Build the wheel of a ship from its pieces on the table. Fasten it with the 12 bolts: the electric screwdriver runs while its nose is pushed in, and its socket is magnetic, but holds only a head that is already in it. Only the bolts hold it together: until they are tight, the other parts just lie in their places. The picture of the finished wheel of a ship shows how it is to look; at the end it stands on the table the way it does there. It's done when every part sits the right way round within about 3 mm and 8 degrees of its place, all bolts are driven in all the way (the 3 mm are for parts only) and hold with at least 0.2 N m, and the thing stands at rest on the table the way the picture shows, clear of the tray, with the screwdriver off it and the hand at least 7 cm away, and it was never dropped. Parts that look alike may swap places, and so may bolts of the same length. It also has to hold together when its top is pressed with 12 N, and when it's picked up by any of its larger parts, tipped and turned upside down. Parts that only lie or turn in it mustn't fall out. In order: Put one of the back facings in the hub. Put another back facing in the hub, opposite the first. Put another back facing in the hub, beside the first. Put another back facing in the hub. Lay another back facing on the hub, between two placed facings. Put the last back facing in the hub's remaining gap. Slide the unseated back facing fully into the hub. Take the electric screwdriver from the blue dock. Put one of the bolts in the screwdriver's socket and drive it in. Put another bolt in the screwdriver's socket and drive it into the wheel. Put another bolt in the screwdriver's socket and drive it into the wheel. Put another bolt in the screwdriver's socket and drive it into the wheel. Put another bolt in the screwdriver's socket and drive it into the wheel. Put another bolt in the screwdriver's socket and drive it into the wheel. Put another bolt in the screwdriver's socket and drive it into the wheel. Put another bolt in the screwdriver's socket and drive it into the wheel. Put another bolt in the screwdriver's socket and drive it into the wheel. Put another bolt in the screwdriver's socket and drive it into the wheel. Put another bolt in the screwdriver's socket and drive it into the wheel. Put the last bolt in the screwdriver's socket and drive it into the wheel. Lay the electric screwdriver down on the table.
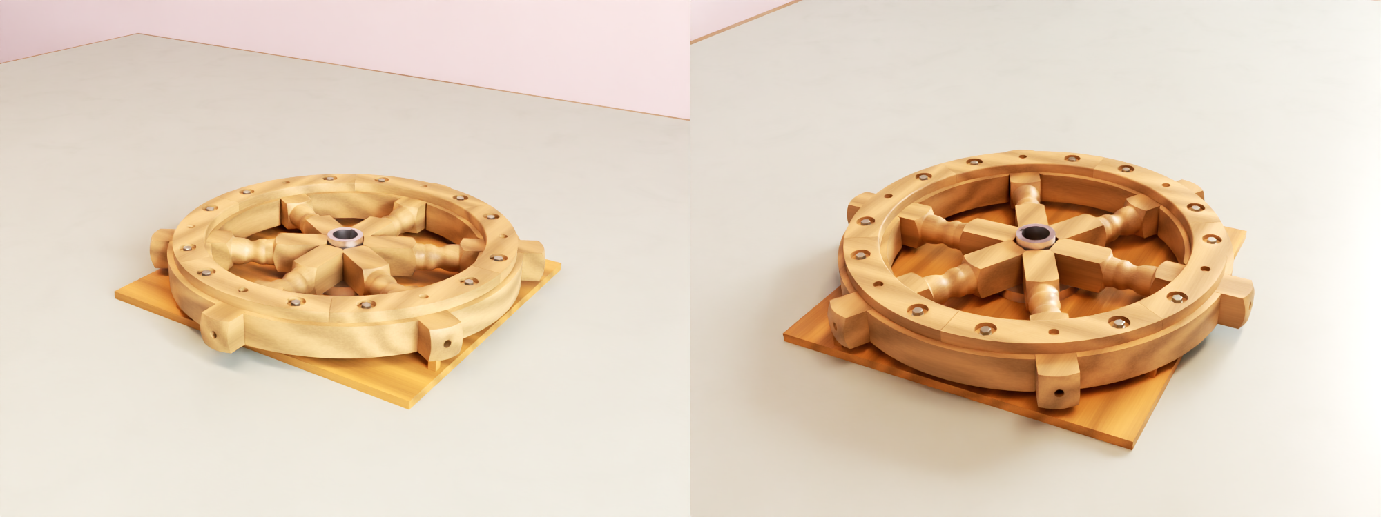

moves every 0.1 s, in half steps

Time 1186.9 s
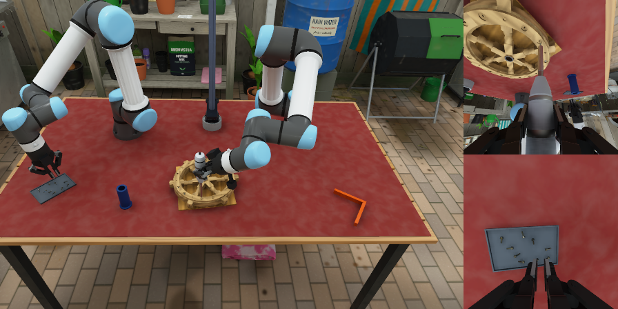C540 R329731483508599507566490575010 L478696461436564543444499417037

R486542503488484519500
R496526501493492511500
R500512500
R502504499499500503500
hold
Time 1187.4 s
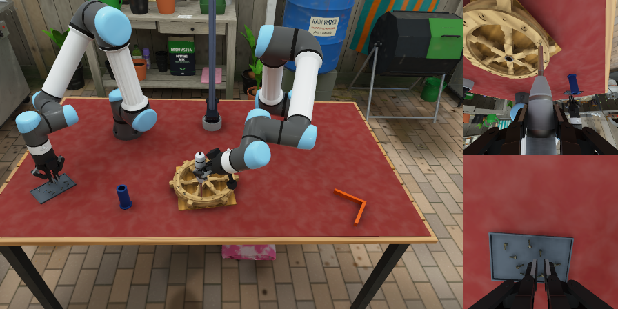C540 R327737484499600501560500580010 L478696461436564543444499417037

hold
hold
hold
hold
hold
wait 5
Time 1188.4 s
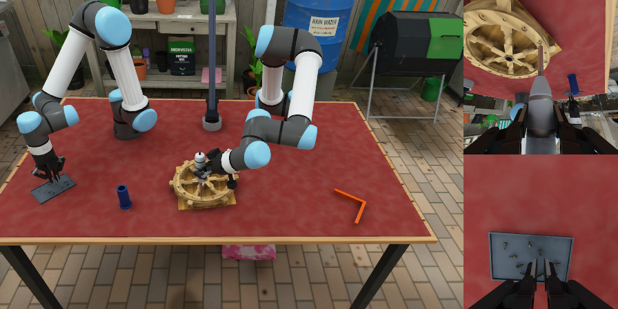C540 R327737483499600501560500580010 L478696461436564543444499417037

hold
hold
hold
hold
hold
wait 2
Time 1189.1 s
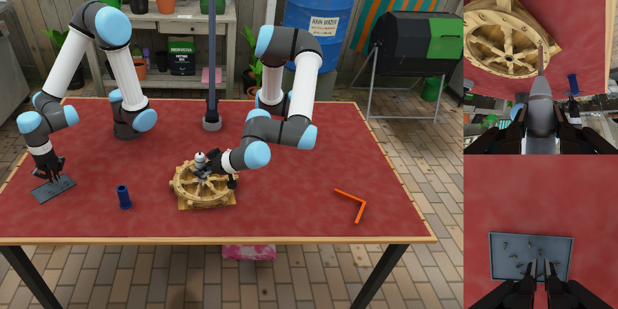C540 R327737483499600501560500580010 L478696461436564543444499417037

hold
hold
hold
hold
hold
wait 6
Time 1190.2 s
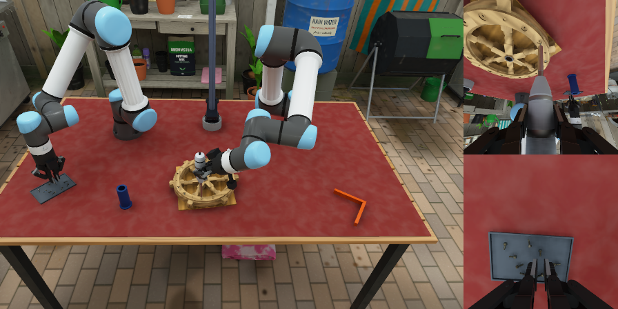C540 R327737483499600501560500580010 L478696461436564543444499417037

hold
hold
hold
hold
hold
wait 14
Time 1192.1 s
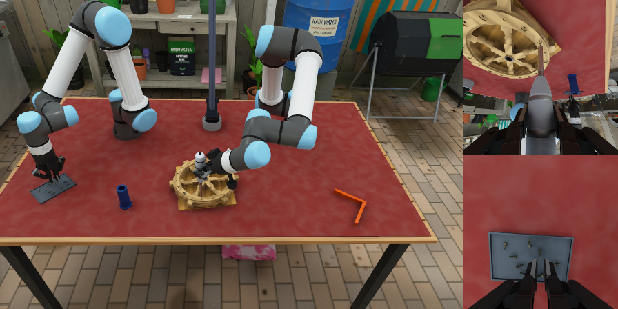C540 R327737483499600501560500580010 L478696461436564543444499417037

hold
hold
hold
hold
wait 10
R500504500500498500500 L500500500
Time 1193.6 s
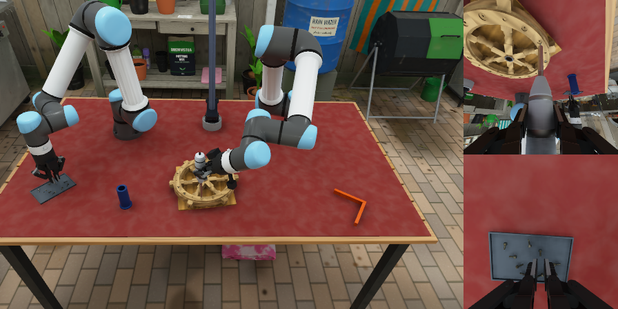C540 R327737483499600501560500580010 L478696461436564543444499417037

R498514501499496498500 L503504501
R501520502499496498500 L503506501
R501518502 L503506501
R500512500 L503504501
R499510498 L502504499
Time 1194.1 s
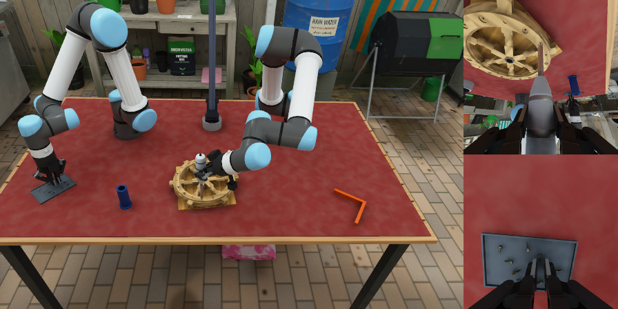C540 R327741484500600500558500581010 L478698462436564543444499417037

hold
R500502500 L500502500
R500500500500500500503
R500502500500500500503 L500502500
R500500500500500500503 L500502500
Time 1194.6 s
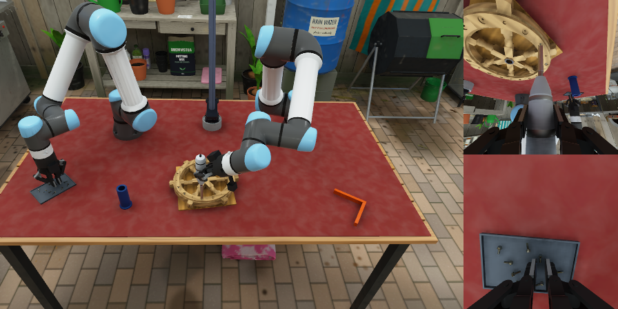C540 R327742484500600500558500581014 L478699461436564543444499417037

R500500500500500500495 L500504500
L502504499
hold
R498500501
R497500503
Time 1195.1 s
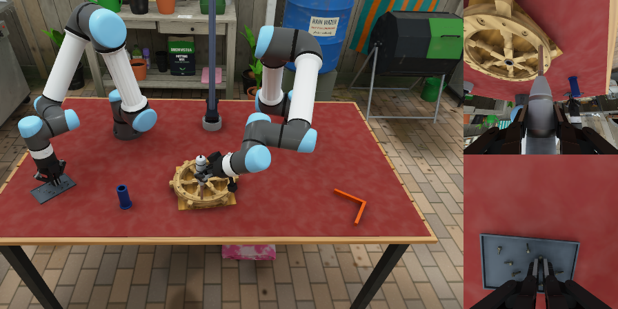C540 R327742484500600500558500581006 L479700461436564543444499417037

R495500504501500502500
L499498498499500498500
hold
hold
hold
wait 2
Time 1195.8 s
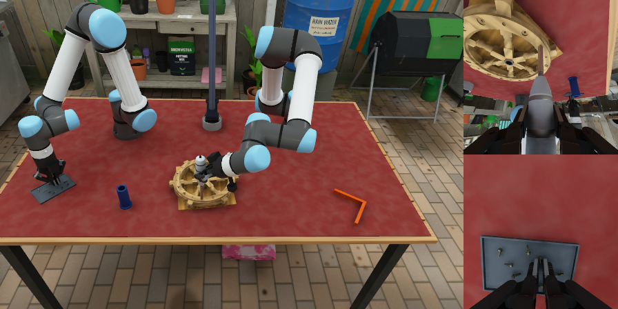C540 R326742484499600501558500581006 L478700461436564543444500417037

hold
hold
R500500500500500500494
L502502499
L502506499
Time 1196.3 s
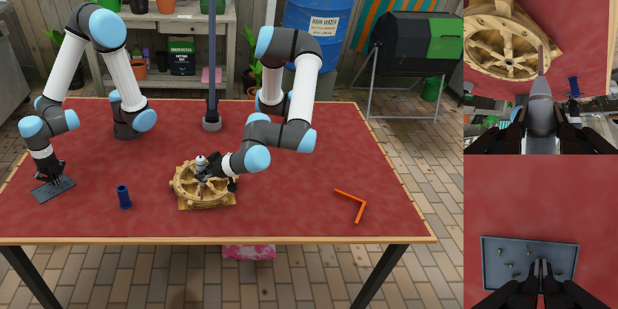C540 R326742484499600501558500581002 L478700461436564543444500417037

L500508500
L500510500
hold
R500494500 L503508501
R500480500
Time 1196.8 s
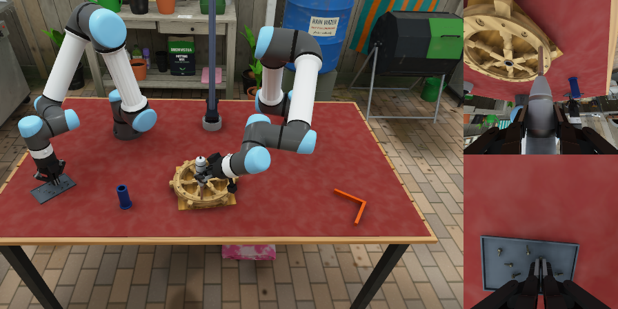C540 R326742484499600501558500581002 L478701461436564543444500417037

R504462499501502497500
R510444499504506492500
R518432498510512486500
R530432496515520478500
R544438493524528472500 L500506500
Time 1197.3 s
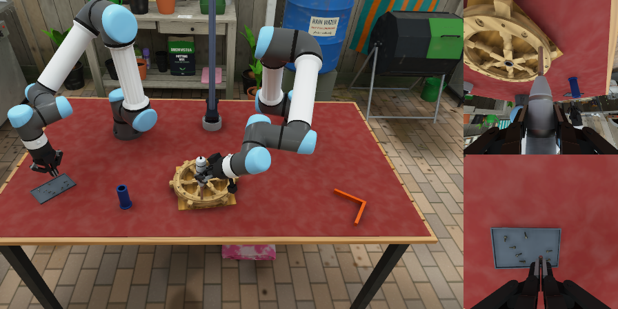C540 R330727483508599506565490575002 L479701461436564543444499417037

R555448489530532470500
R562456484534532471500 L500506500
R568464482537532474500
R570472481541532477500
R574480480544532480500
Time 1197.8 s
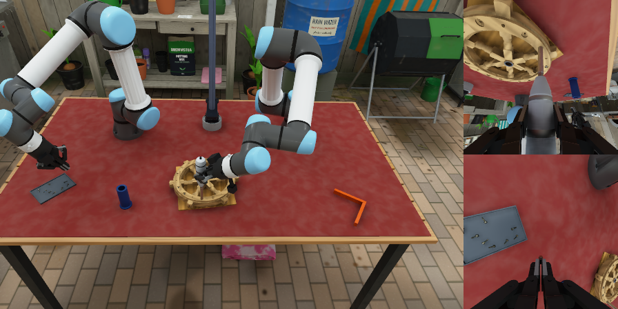C540 R347715480534589529578456544002 L478701461436564543444500417037

R574484480545530484500
R574486480547528488500
R574490482548526491500
R577494483550526493500
R575496484550524497500 L501506502
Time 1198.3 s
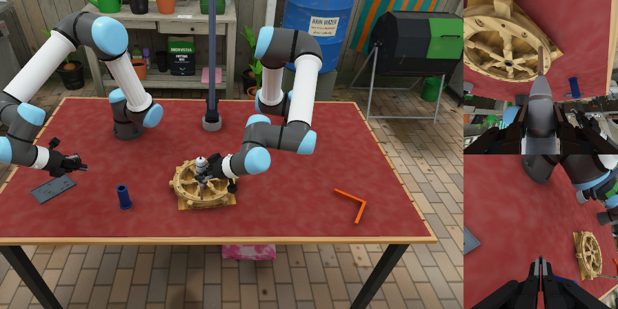C540 R368712475551569552580440500002 L478701461436564543444500417037

R574496482551522499500
R576496481552520503500
R577496483553516505500
R577496483553514506500 L503506501
R578496485552514509500
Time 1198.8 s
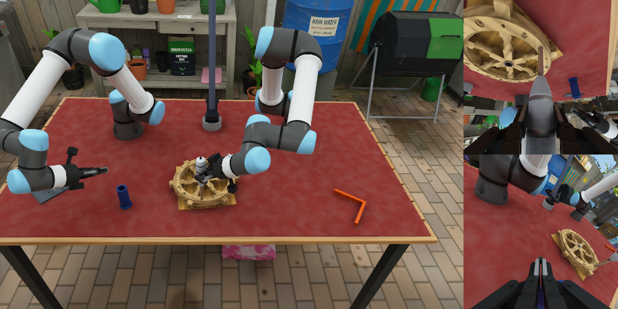C540 R388710470558543569580454461002 L479702462436564543444499417037

R581496488553512511500
R580498491553510513500 L500506500
R577500496552508513500
R569502503545506514500
R556502510538504512500
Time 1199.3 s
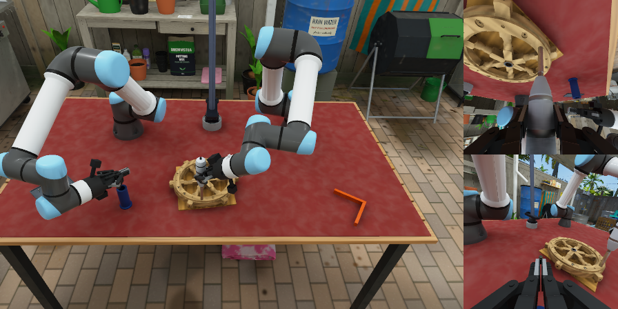C540 R409709469560517579580489442002 L478702461436564543444499417037

R539502514526504508500
R524502513515502505500
R511500507
R503500503 L500506500
hold
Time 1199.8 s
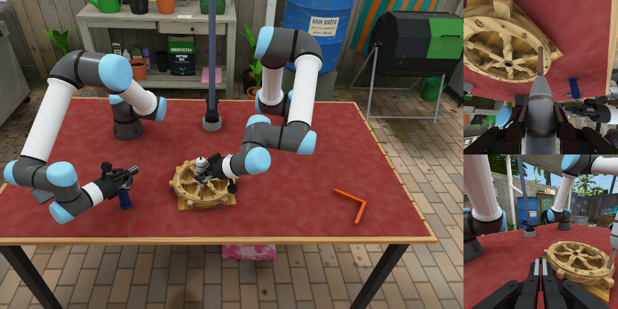C540 R415709472560510579580500440002 L478702461436564543444500417037

hold
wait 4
L501502502
L501498502497498499500
L501496502499494498500
L500498500500494500500
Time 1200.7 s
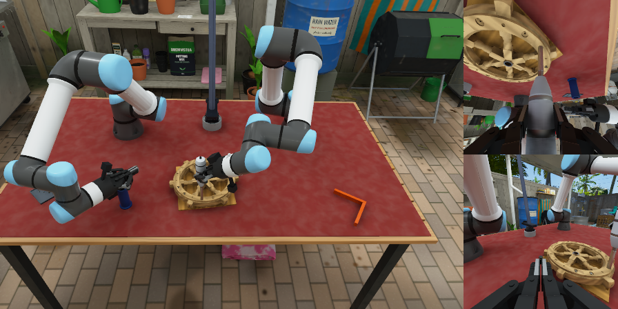C540 R415709472560510579580500440002 L478701462435564541446499416037

L500496500500496500500
L500494500499496498500
L500492500500494500500
L500490500500494500500
hold
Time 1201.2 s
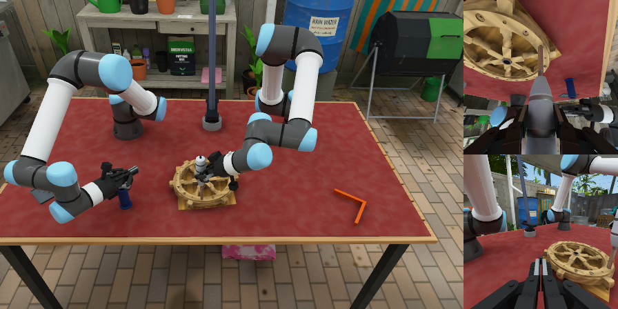C540 R415709472560510579580500440002 L478700462434564538450499413037

hold
hold
hold
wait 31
L500494500
L502480499
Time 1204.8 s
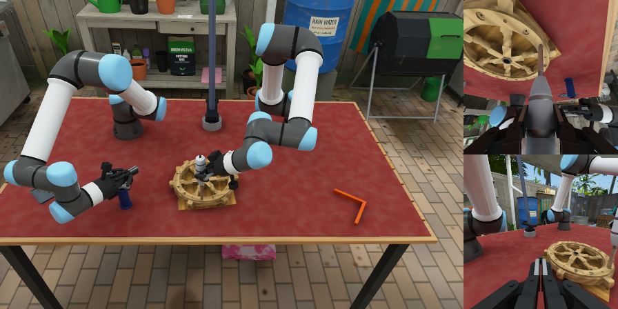C540 R415709472560510579580500440002 L478699462434564538450500413037

L497464499
L482444502
L460434508500502500500
L438430511500504500500
L422440515501506502500
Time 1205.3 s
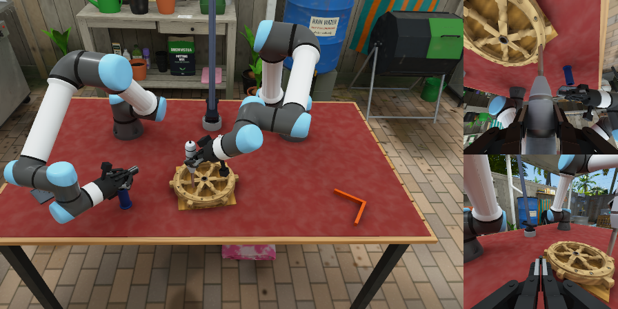C540 R415709472560510579580500440002 L468684464435565539448500414037

L415446518501506502500
L411450519501506502500
L411454519501504502500
L409456518501504502500
L408458516501506502500
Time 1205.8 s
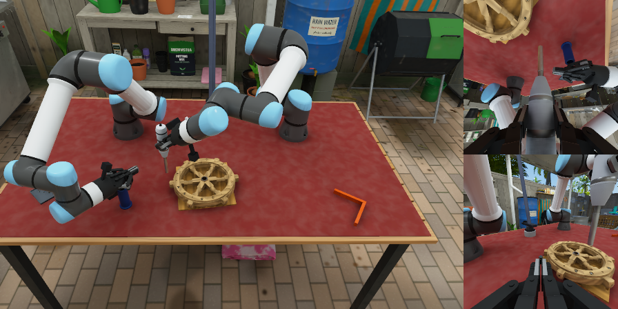C540 R415709472560510579580500440002 L443671469437564543444500417037

L409460518501506502500
L409464520499504503500
L412470521499504503500
L425484516500504500500
L439498513501504502500
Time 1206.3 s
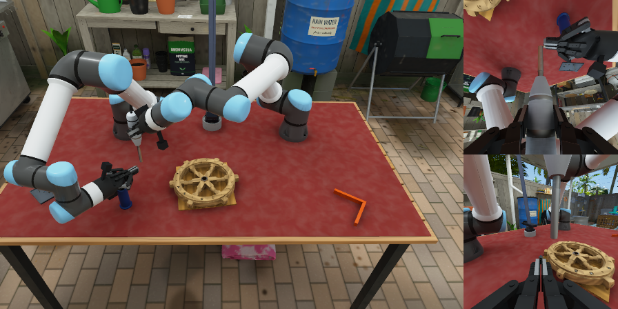C540 R415709472560510579580500440002 L421664473439565546439500420037

L462510507501504502500
L480514505
L494510500
hold
hold
hold
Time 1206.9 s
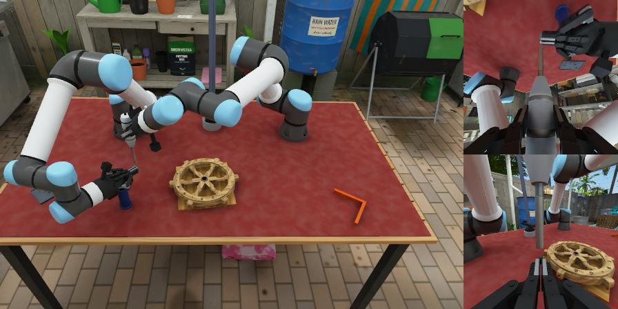C540 R415709472560510579580500440002 L416667474439564547438499421037

hold
hold
L500498500
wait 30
L502500499
L504506499
L504512499
L502512499
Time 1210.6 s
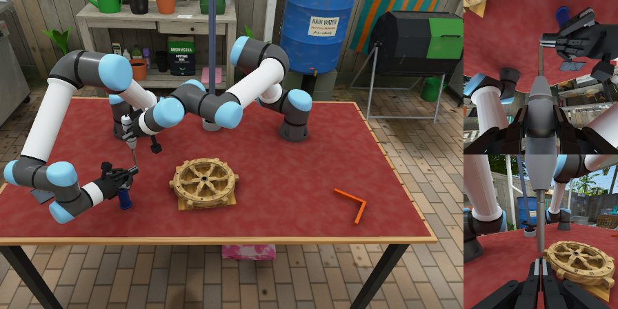C540 R415709472560510579580500440002 L417669474440564547438500421037

L500508500
L500506500
L500506500
hold
L502502499
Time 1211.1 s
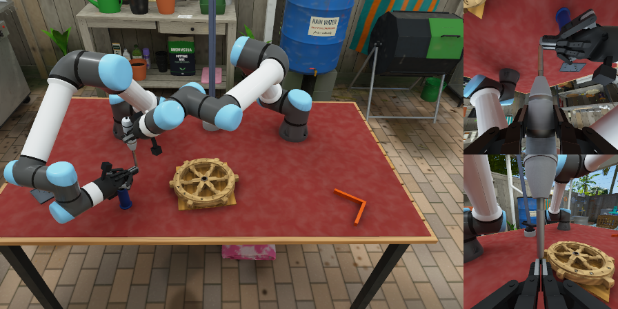C540 R415709472560510579580500440002 L417671474439564547438499421037

L500502500
L500502500499498498500
R500498500 L500500500499490498500
L500500500500482500500
L499500498500478500500
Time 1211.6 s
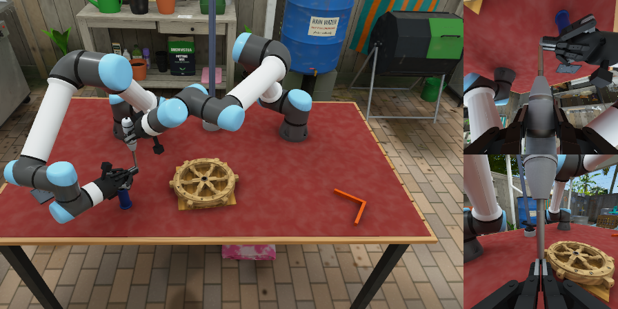C540 R415709472560510579580500440002 L417671474436565542444499417037

L500502500500474500500
L502500499500470500500
L502500499500472500500
L500500500500482500500
hold
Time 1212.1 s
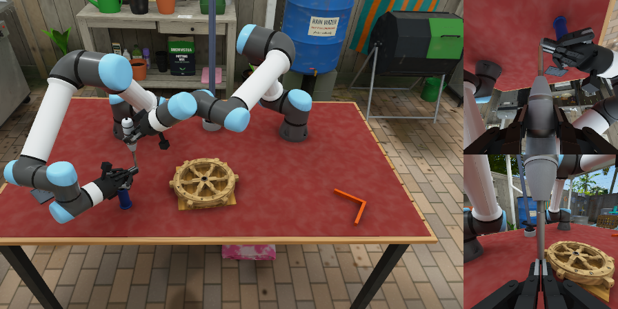C540 R415709472560510579580500440002 L417671474428564527465500406037

hold
hold
hold
L502500499
hold
hold
hold
L500500500
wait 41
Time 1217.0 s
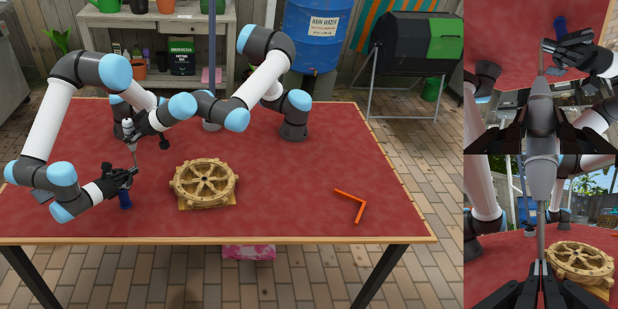C540 R415709472560510579580500440002 L417671474428564527465500406037

R500500500500500500514
R500500500500500500504
hold
hold
R496500495 L502492499
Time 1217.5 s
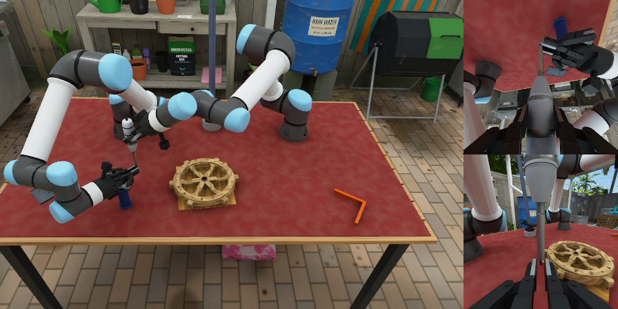C540 R415709471560510579580500440011 L417672474428565527465500406037

R485500486 L508482499
R472502480502500506500 L523480498500502500500
R462502482505502515500 L547490494
R457504488508504527500 L570506488500504500500
R454506495509508537500 L584516487500506500500
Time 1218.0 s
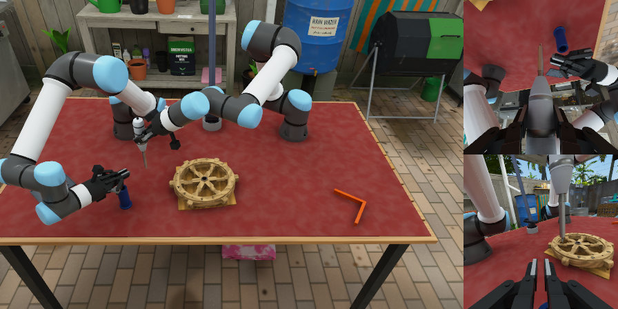C540 R406710467560516578577514438010 L429670472429564528463499407037

R452504502512510545500 L593520486501508497500
R454502508512512547500 L593522486501510497500
R455504510513514548500 L593522486500510500500
R455506512513514548500 L595522487500510500500
R455506512512516547500 L596520489502510499500
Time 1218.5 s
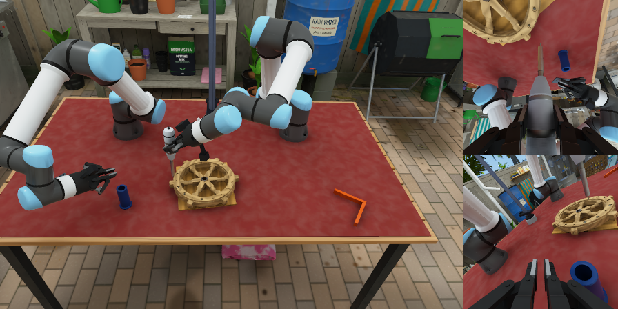C540 R393712470559533574554552434010 L454677469431564533456498410037

R457506511510518545500 L593524488501510497500
R456506514510520545500 L592526484501510497500
R457504515512522545500 L590530485502510499500
R457502515512522545500 L587536488502508499500
R457502515512524545500 L581540488500508500500
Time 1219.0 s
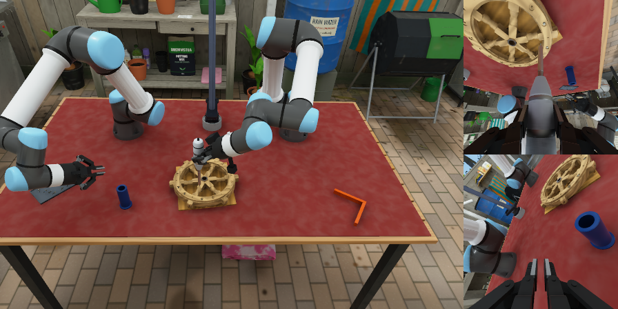C540 R381713473556550566512574434010 L478685465433564538449499414037

R457504515511524543500 L571540490499510498500
R456504514510526541500 L554542491499510498500
R456504514508528542500 L534538494
R459504515508530542500 L516532497502504499500
R457504515510530541500 L508522497
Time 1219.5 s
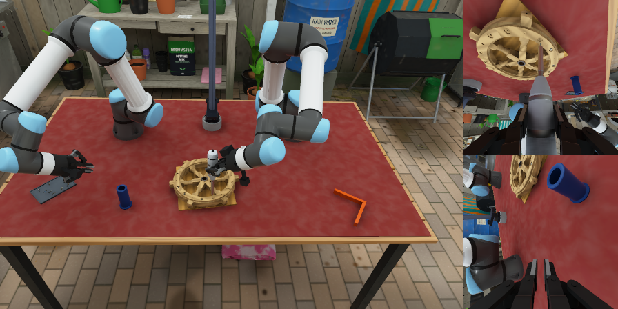C540 R369714477550565557465576445010 L489695464436564542444499417037

R457506515510532539500
R457506515507532538500
R459508517506532536500 L500498500
R457510517508534535500
R457510515508536535500
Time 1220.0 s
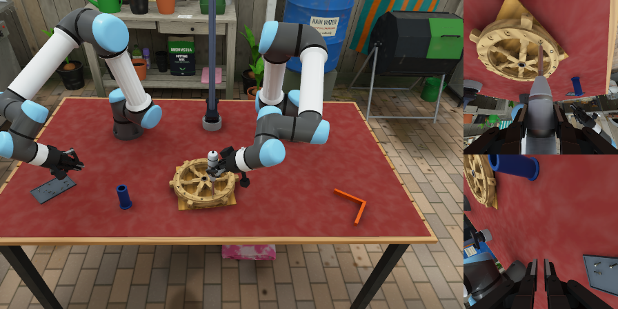C540 R358716481543576549430562465010 L489696464436564542444499417037

R457512515506536536500
R457514517506538534500
R457514515506538534500
R459516515504538535500
R460520514503538533500
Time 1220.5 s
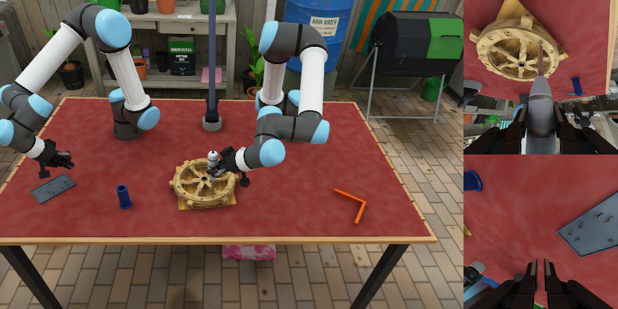C540 R345720486532587538406534502010 L489696464436564542444499417037

R464526513503540531500
R467528514503542531500
R468532511503540531500
R471536508501538527500
R477540508501536525500
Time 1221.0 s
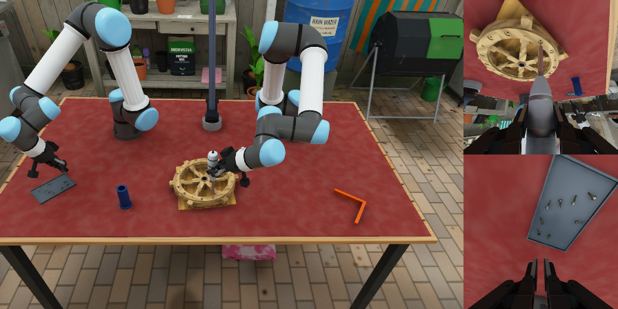C540 R336729489521593530409508540010 L489696464436564542444499417037

R485540505499530522500
R492536503499520515500
R496526501499510509500
R497512499499504503500
hold
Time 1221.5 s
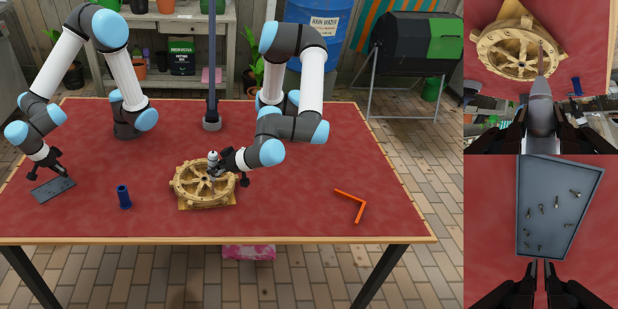C540 R334736489516595526415500552010 L489696464436564542444499417037

hold
hold
hold
hold
hold
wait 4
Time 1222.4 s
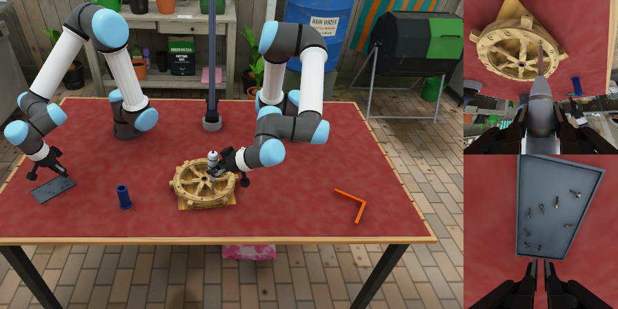C540 R334736489516595526414500552010 L489696464436564542444499417037

hold
hold
hold
hold
hold
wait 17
